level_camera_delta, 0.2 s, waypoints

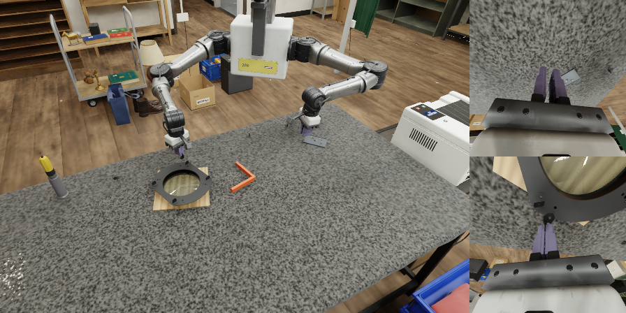R -247 846 1029, 0 100 -1, -67 -1 -75, 0. L 316 762 1068, -2 100 5, -29 -5 96, 9. Base. Camera 942, 0 65 76, 100 0 0

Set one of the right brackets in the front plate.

R491518496501504500500 L512499499495500498501 B500500500
